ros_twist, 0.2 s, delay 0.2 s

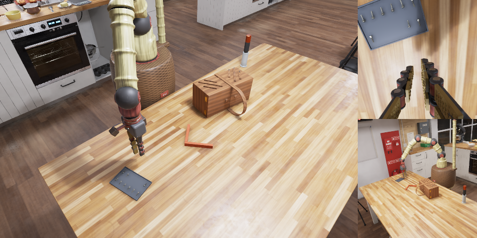R 504 -388 845, 0 1 -100, -100 3 0, 14. Base. Camera 1090 -685 1587, -55 49 -67, 68 73 -2

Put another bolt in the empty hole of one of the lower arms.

twist: {linear: {x: 0.013, y: -0.138, z: -0.076}, angular: {x: 0.01, y: 0.02, z: 0.35}}
gripper: {position: 0.014}
cmd_vel: {linear: {x: 0.000, y: 0.000}, angular: {z: 0.00}}
